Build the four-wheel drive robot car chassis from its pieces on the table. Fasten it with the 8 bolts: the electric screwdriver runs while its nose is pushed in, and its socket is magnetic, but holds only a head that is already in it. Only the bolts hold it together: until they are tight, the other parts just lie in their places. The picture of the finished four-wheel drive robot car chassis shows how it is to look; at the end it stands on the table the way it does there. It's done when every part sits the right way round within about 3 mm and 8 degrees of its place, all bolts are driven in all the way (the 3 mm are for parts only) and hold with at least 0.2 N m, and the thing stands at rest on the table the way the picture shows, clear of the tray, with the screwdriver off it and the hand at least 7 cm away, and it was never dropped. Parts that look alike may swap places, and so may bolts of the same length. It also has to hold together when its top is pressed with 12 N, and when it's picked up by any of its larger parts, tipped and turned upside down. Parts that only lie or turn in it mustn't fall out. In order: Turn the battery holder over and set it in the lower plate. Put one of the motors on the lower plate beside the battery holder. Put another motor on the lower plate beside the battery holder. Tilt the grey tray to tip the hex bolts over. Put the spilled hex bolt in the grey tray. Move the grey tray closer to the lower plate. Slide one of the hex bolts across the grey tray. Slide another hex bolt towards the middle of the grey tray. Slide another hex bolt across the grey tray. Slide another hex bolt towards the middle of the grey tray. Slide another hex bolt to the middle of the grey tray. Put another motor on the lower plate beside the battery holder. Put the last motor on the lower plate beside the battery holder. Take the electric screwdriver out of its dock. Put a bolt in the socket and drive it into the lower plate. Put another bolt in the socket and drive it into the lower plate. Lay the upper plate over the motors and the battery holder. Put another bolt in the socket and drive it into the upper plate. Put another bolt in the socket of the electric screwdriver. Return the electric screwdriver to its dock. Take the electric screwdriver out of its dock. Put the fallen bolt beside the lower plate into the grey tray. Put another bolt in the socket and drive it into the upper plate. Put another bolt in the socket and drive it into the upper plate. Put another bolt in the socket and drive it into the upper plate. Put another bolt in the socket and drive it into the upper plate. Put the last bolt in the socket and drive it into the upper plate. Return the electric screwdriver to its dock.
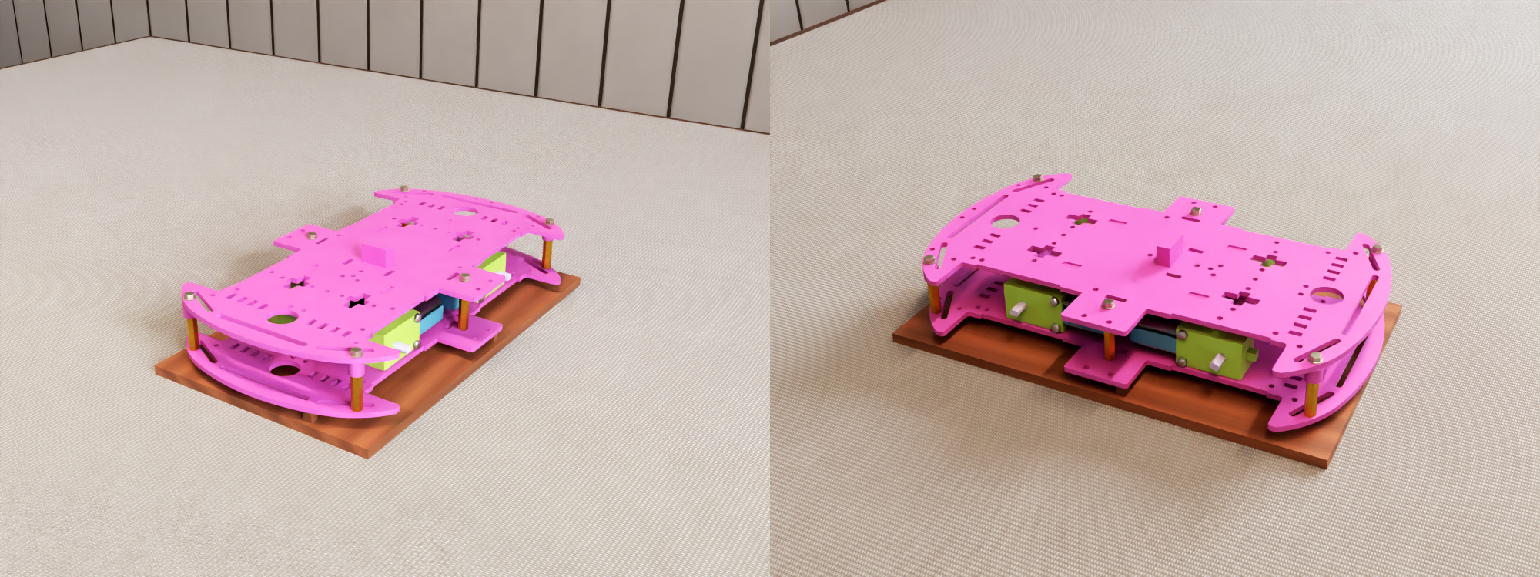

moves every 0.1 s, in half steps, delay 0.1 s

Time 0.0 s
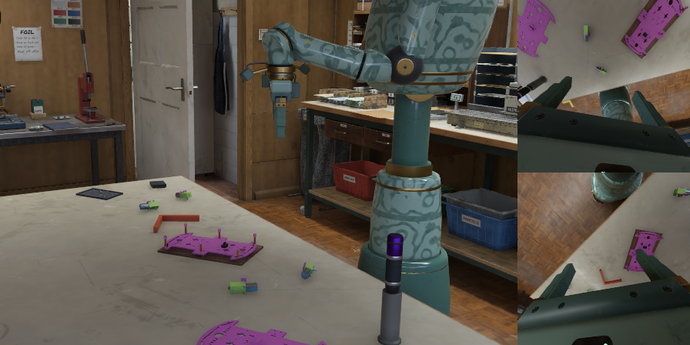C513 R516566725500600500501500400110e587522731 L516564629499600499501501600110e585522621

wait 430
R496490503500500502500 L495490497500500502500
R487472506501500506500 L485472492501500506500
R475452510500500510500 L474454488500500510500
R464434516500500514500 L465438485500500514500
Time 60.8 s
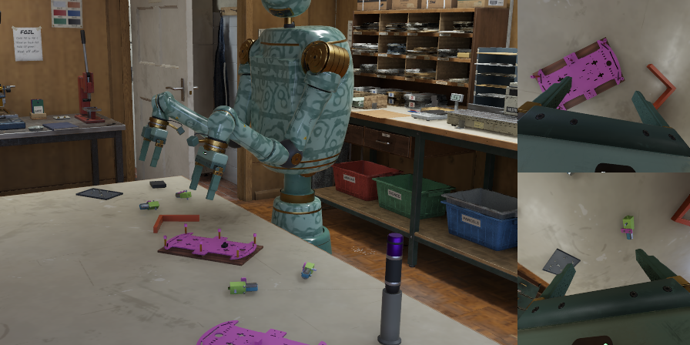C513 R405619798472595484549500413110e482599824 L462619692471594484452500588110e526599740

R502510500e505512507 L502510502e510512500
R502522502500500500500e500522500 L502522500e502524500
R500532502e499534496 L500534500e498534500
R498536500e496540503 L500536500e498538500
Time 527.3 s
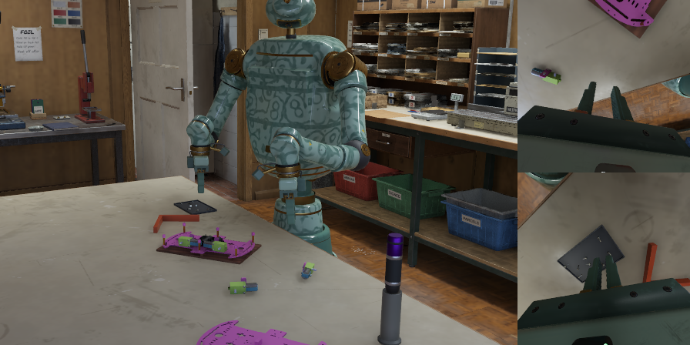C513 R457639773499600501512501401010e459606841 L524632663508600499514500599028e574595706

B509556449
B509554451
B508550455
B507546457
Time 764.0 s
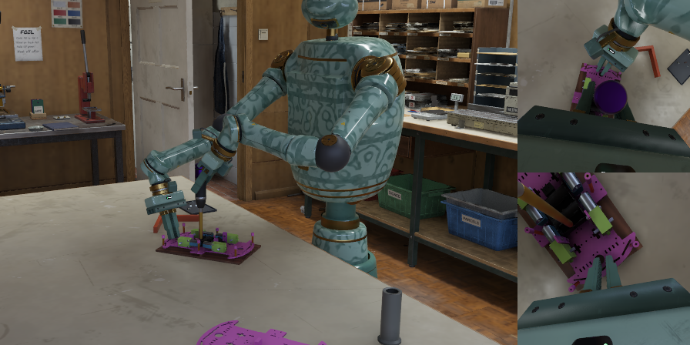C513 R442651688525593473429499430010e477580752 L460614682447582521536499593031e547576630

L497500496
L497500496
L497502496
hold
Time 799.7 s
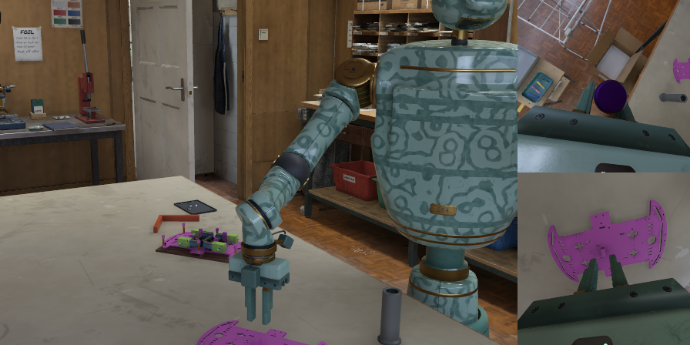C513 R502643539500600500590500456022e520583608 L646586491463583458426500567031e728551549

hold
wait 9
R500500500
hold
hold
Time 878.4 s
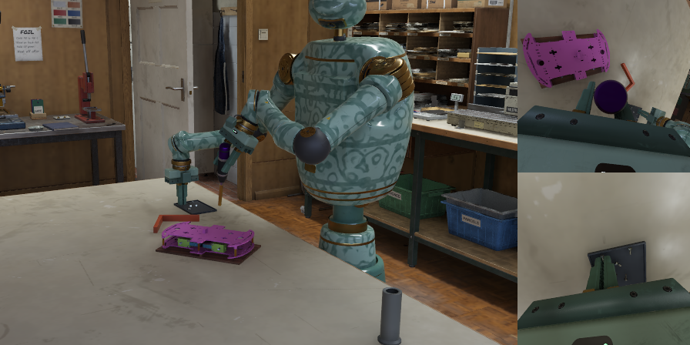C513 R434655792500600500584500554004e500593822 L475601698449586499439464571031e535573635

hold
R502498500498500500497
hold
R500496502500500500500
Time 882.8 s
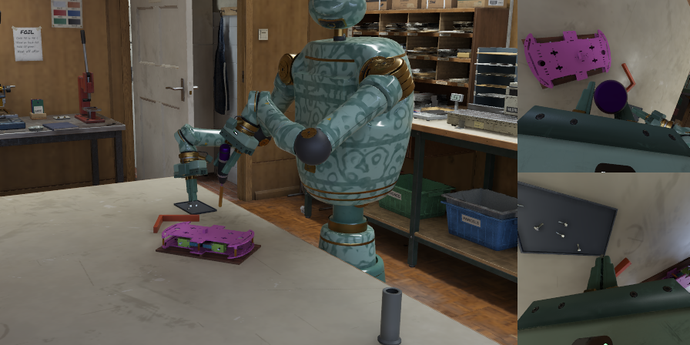C513 R449645764511592463573467440002e505598820 L475602697449586499439464571031e536573634

R522496456490552473500
R522496456490552471500e516514485
R523496454490552471500
R522496456491550469500
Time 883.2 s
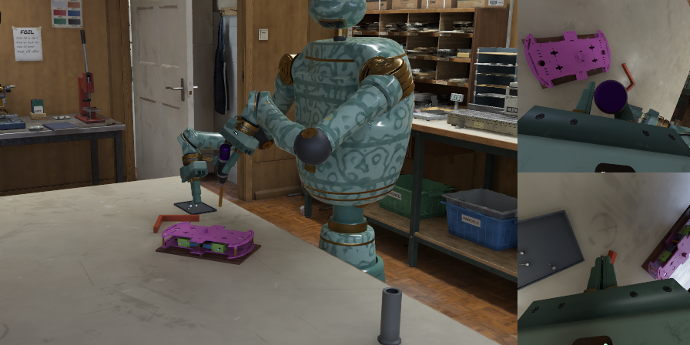C513 R454644754513587452535450421002e508600817 L475602697449586499439464571031e536573634

R522496458491548465500
R522496456490548463500e514514484
R524496456492546463500
R524494456492544463500
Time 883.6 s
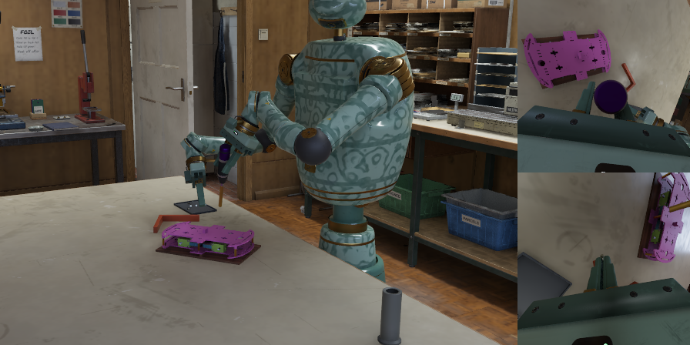C513 R459643744516579441490442419002e511603814 L475602697449586499439464571031e536573634

R524494456492544461500
R524494456494544458500e519514479
R523494454494542458500
R521496454493540457500
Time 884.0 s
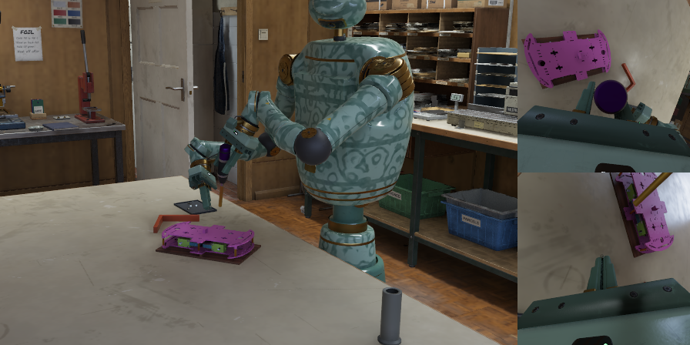C513 R464642735518571432451447431002e514606810 L475602697449586499439464571031e536573634

R522496458493538457500
R522494458495536454500
R524494458495534452500
R522494458493534453500e521512477
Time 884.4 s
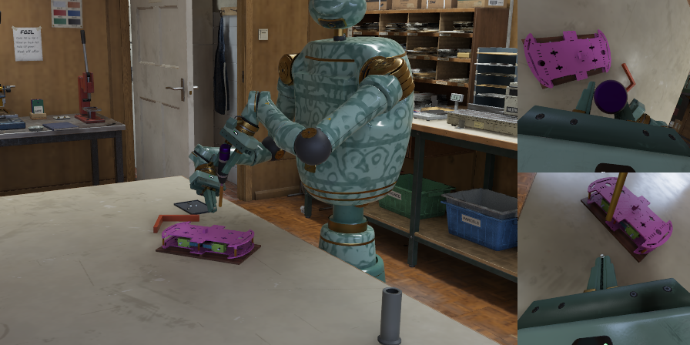C513 R468641725521561424418468452002e517608806 L475602697449586499439464571031e536573634

R520494460493534457500
R517494465496528462500
R512494476498520472500
R506496489498510486500
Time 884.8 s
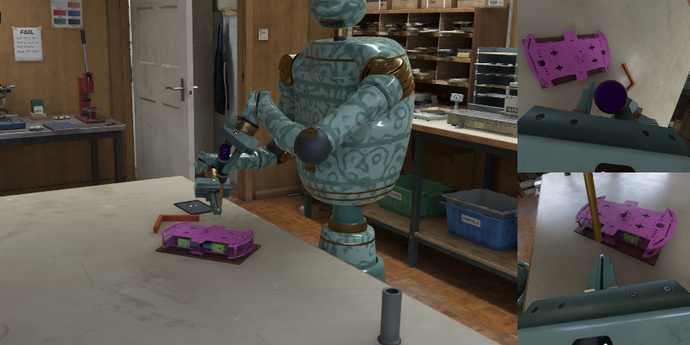C513 R472640716520551416403497475002e521610802 L475602697449586499439464571031e536573634

hold
hold
R500500500500500500500
hold
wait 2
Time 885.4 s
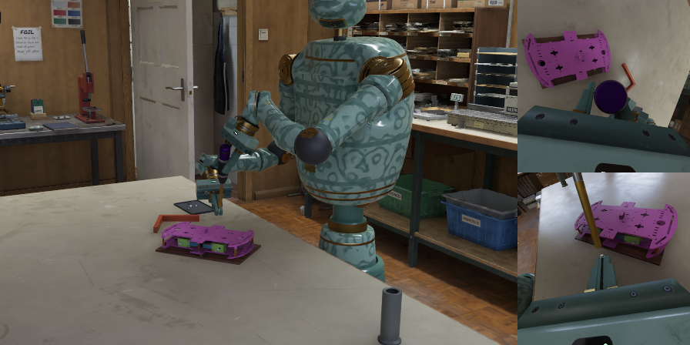C513 R473640716520550416403499476002e521610802 L475602697449586499439464571031e536573634

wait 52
L500500502
L499504504
L499508506
L499508506
R502498502 L499506504
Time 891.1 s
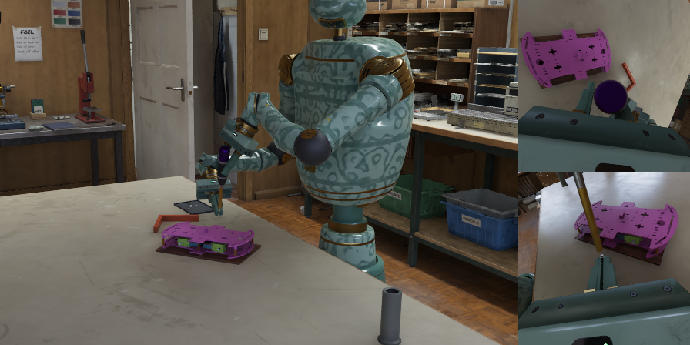C513 R473640716520550416403499476002e521610802 L475604698449586499439464571031e536574635

L500504502
R500498500 L502504502
L502504502
L500502502
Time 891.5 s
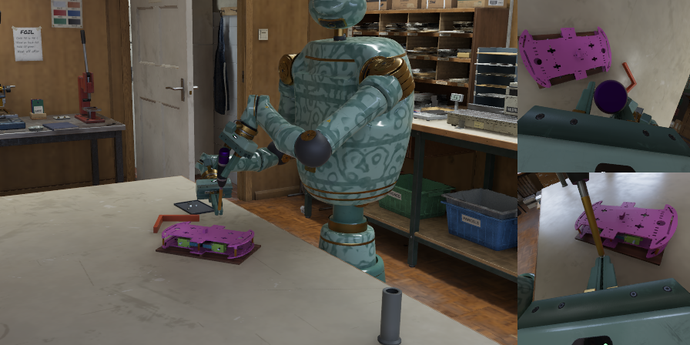C513 R473640716520550416403499476002e521610802 L475605699449586499439464571031e536575636

hold
L500500500
L502500500
hold
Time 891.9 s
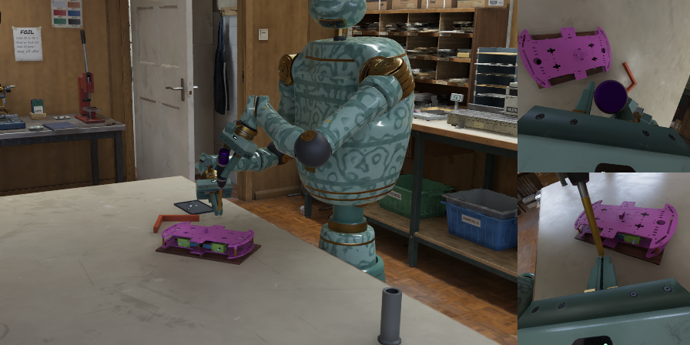C513 R473640716520551416403499476002e521610802 L475605699449586500439464571031e536575636

L505500503
hold
L501500506500500500500
hold
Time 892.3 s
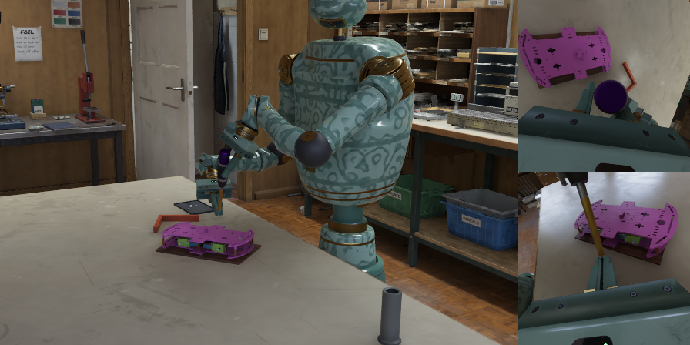C513 R473640716520551416403499476002e521610802 L475605699449586499439464571031e536575636

L498500502
hold
L500502502
L502504502
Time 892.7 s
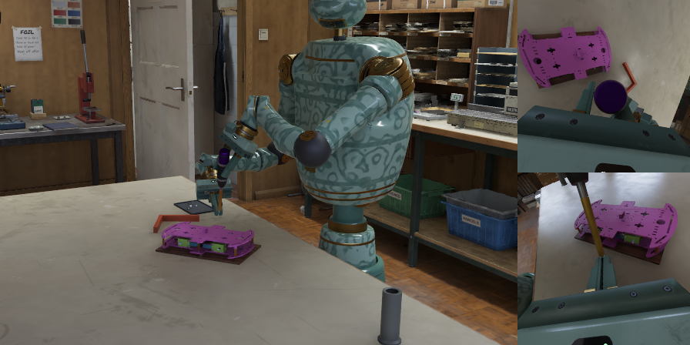C513 R472640716520551416403499476002e521610802 L475605699449586499439464571031e536575636

L500506502
L501506504
L501508504
L501508504
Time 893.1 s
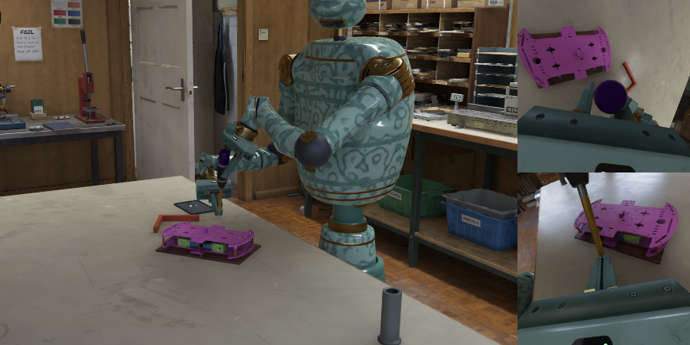C513 R472640716520551416403499476002e521610802 L475606700449586499439464570031e536576636

L500508502
hold
L500506502
hold
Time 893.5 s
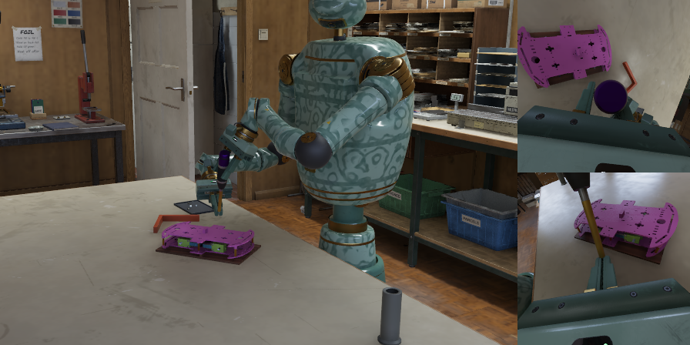C513 R472640716520551416403499476002e521610802 L475607700449586499439464570031e536576637

hold
hold
hold
hold
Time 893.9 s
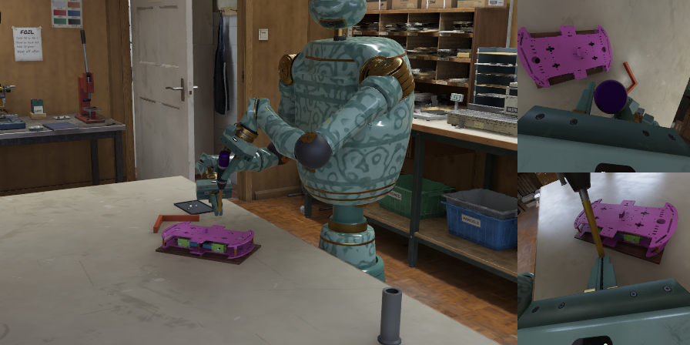C513 R472640716520551416403499476000e521610802 L475607699449586498439465571031e536576637

hold
R501496496
L501506506
L501502506
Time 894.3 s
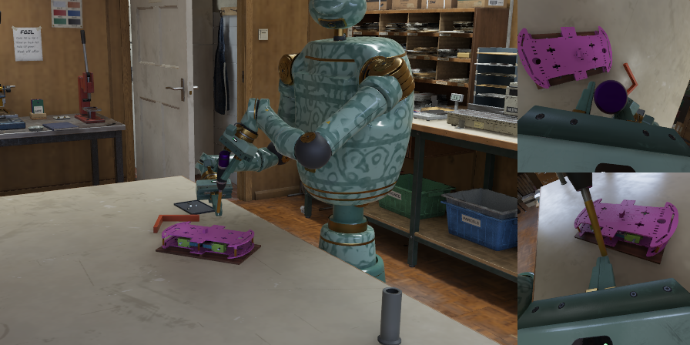C513 R473641716520551416403499476000e521610802 L474607699448585498439464570031e536576637

R500494498498500500514
R500494498498500500512 L505500503
L507498503
L504494501
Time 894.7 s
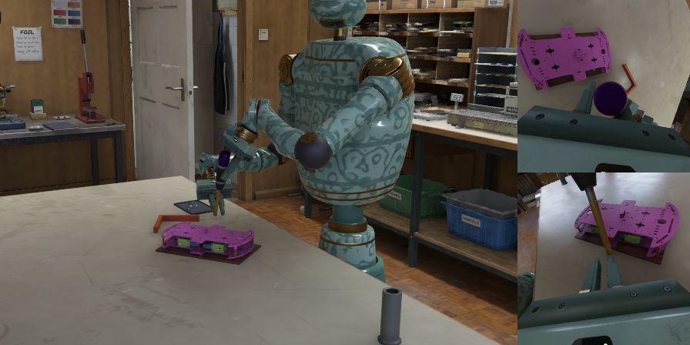C513 R473640716520551416403499476012e521610802 L474607699447585497439464570031e536576637

L503494504
L503496504
L505496503
hold
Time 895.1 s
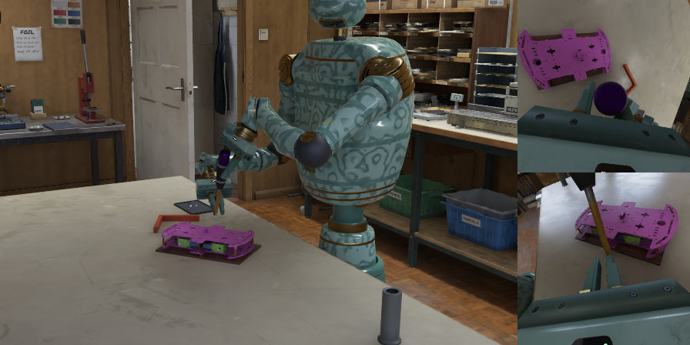C513 R473640716520550416403499476012e521610802 L475606699448585497439464570031e536576636

hold
R500500500500502500500
hold
hold
hold
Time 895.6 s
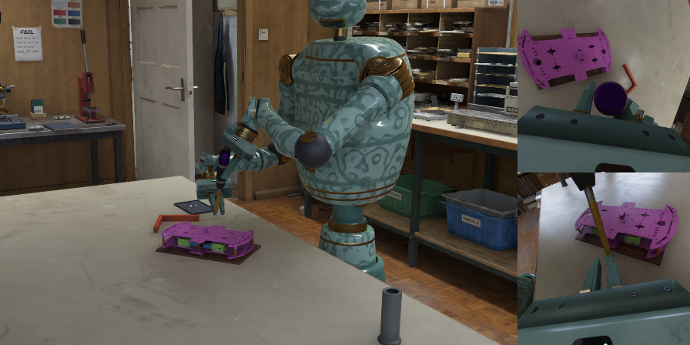C513 R473640716520550416403499477012e522610802 L475606699448585498439464570031e536576636

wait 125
R499496506 L502492502
R496490515 L504486497
R493490521 L505482495
R495492519 L503482493
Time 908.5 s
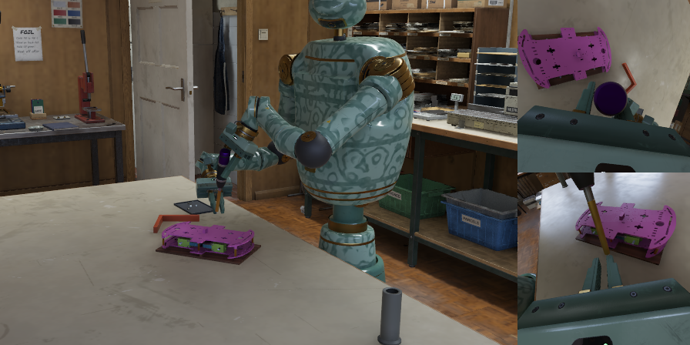C513 R472638717519550416403499477012e521609804 L475605699449586499439464570031e536575635

R498494512e503500504 L502488498
R501498506
L500496500
hold
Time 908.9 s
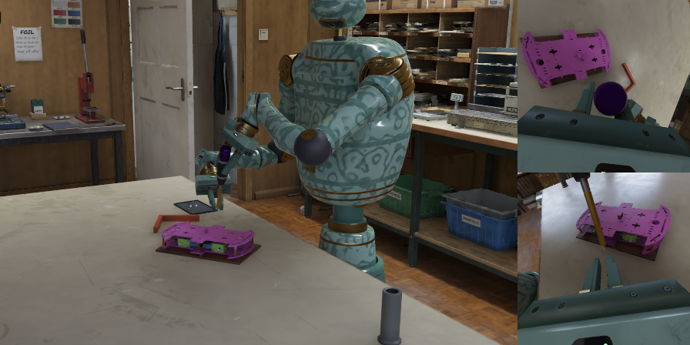C513 R472637720519550416403499477012e522609805 L475603698449586499439464570031e536574635

hold
hold
hold
hold
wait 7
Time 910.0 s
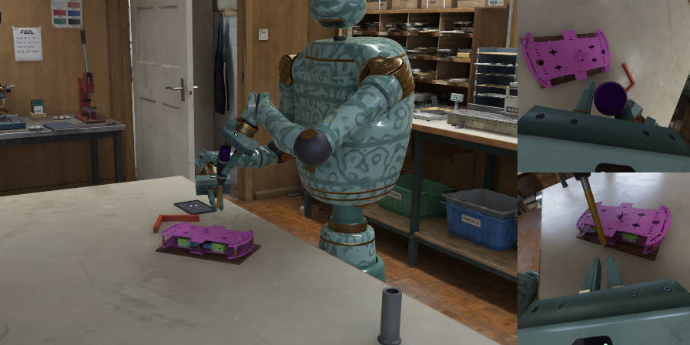C513 R472637720519550416403499477012e522609805 L475603698449586499439464570031e536574635

hold
hold
hold
hold
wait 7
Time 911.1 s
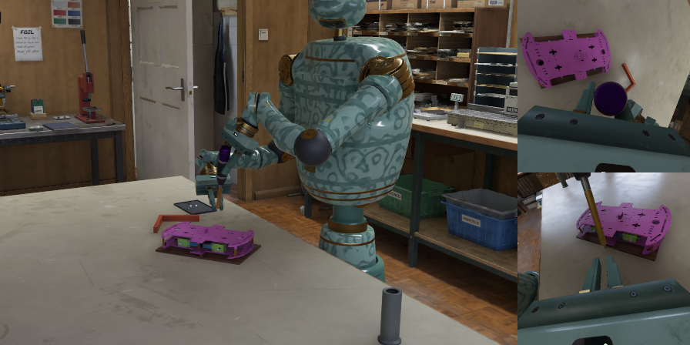C513 R472637720519550416403499477012e522609805 L475603698449586499439464570031e536574635

hold
hold
hold
hold
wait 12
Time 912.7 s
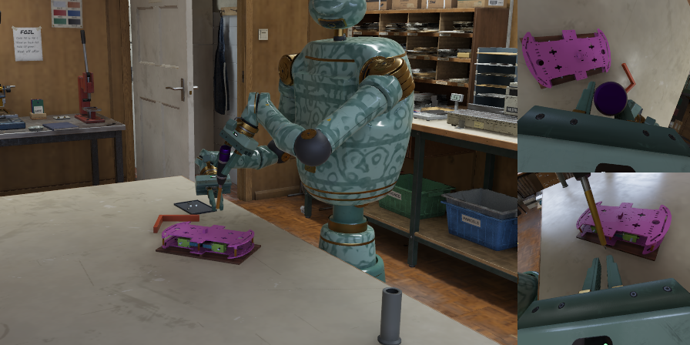C513 R472637720519550416403499477012e522609805 L475603698449586499439464570031e536574635

hold
hold
hold
hold
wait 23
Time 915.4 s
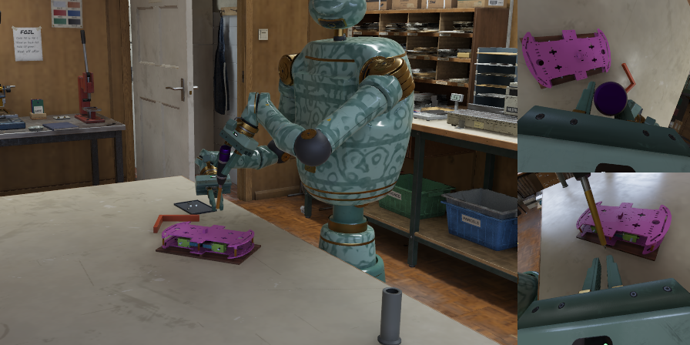C513 R472637720519550416403499477012e522609805 L475603698449586499439464570031e536574635

hold
hold
hold
hold
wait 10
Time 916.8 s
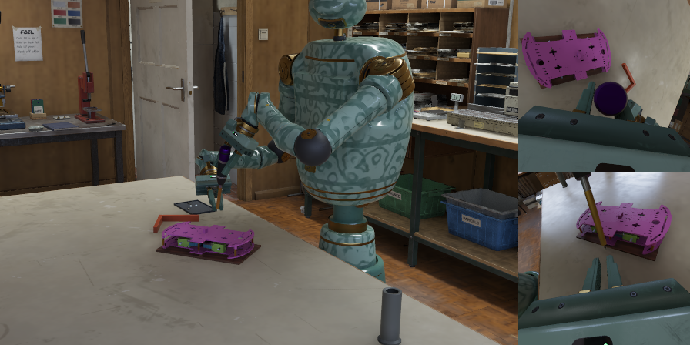C513 R472637720519550416403499477012e522609805 L475603698449586499439464570031e536574635

hold
hold
hold
hold
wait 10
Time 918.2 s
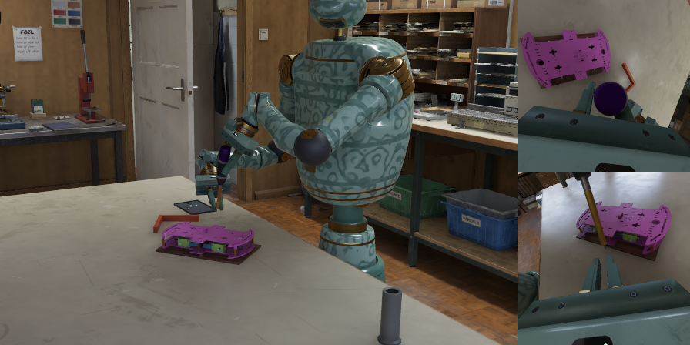C513 R472637720519550416403499477012e522609805 L475603698449586499439464570031e536574635

hold
hold
hold
hold
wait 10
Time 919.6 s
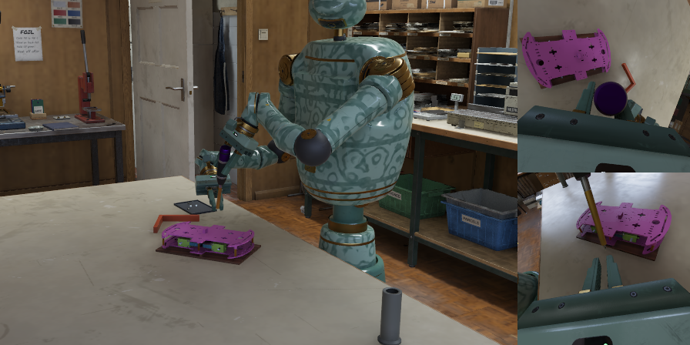C513 R472637720519550416403499477012e522609805 L475603698449586499439464570031e536574635

hold
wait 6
L502496500
R500498484 L506494485496510501500
R500496460502500502503 L511492466490524503500
